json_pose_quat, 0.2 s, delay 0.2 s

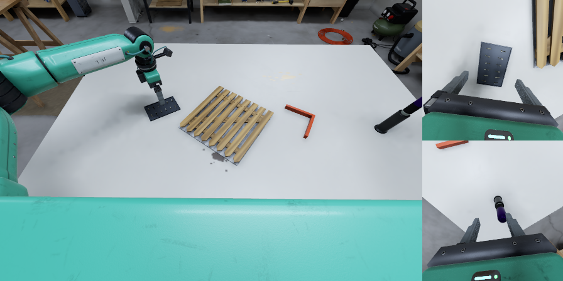R 536 -708 255, -1 0 -100, 86 -50 -1, 60. L 661 234 98, 0 1 -100, -87 -49 0, 110. Base. Camera 123 -1 596, 52 1 -85, 1 -100 0
{"right": {"position": [0.536, -0.708, 0.255], "rotation": [0.003, -0.867, -0.499, 0.002], "gripper": 0.060}, "left": {"position": [0.661, 0.234, 0.098], "rotation": [0.002, -0.864, 0.504, 0.002], "gripper": 0.110}, "base": [0.000, 0.000, 0.000]}

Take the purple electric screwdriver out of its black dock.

{"right": {"position": [0.541, -0.731, 0.252], "rotation": [-0.003, -0.867, -0.499, 0.004]}, "left": {"rotation": [0.001, -0.864, 0.504, 0.002]}}
